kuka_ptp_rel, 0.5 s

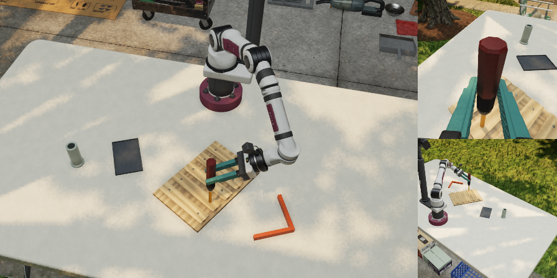R joints -33 60 66 -94 106 -84, 499 70 171, 26 -87 -42, -96 -28 -1, 28. Camera 1216 227 1241, -62 -14 -77, -23 97 1

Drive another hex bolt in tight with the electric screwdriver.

PTP_REL {A1 0.08, A2 0.09, A3 -0.05, A4 0.00, A5 -0.10, A6 0.05}
GRIP(0.0)
